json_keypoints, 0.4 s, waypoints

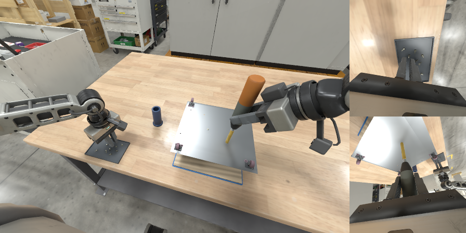R 412 -72 244, 32 60 -73, -88 47 0, 34. L 360 345 29, 0 1 -100, -96 29 0, 10. Base. Head 16 46. Camera 118 22 506, 67 19 -72, 27 -96 0
{"right": {"points": [373.5, -143.7, 331.8, 435.8, -84.3, 243.9, 387.8, -59.0, 243.7]}, "left": {"points": [360.1, 344.5, 149.2, 346.0, 349.5, 29.2, 374.4, 341.0, 29.2]}, "base": [0.0, 0.0, 0.000], "head": [0.273, 0.801]}

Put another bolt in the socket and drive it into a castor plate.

{"right": {"points": [376.3, -143.3, 331.7, 422.5, -76.1, 243.1, 404.8, -66.8, 243.2]}, "left": {"points": [359.6, 344.9, 149.2, 345.5, 349.7, 29.2, 374.7, 340.8, 29.3]}, "base": [0.1, 0.1, 0.000], "head": [0.275, 0.801]}
